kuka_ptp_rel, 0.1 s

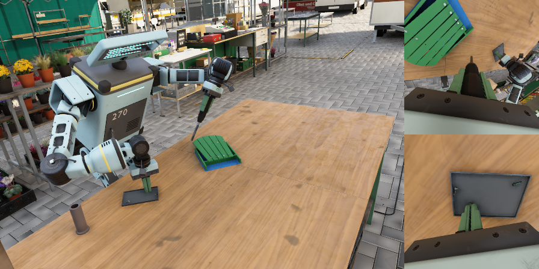R joints 75 47 -61 116 -118 97 89, 433 -226 775, 0 0 -100, -49 -87 0, 2. L joints 109 38 -63 93 -69 95 58, 501 134 1022, -22 -47 -85, 6 -88 47, 32. Torso joints 389. Base. Camera 1285 -902 1484, -56 72 -41, 81 58 -9

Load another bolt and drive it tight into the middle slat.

R: GRIP(0.1)
L: GRIP(0.0)
